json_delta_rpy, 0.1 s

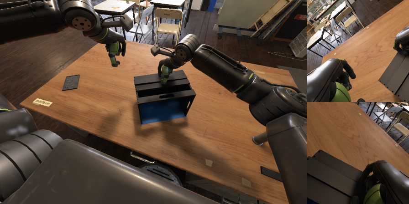R 506 140 199, -23 13 -97, 84 53 -13, 15, tips 18 25 108, 18 65 108, 6 45 63, -11 43 56, -21 42 51. L 433 294 317, -1 0 -100, -99 -17 1, 29, tips 16 -17 107, 16 -77 107, 6 -44 74, -10 -41 66, -21 -39 60. Base. Camera 92 28 594, 56 20 -81, 35 -94 0

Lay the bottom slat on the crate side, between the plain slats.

{"right": {"position": {"x": 1.0, "y": 0.1, "z": -0.3}, "rotation": {"roll": 0.5, "pitch": 0.0, "yaw": 0.3}, "grip": 0.01}}
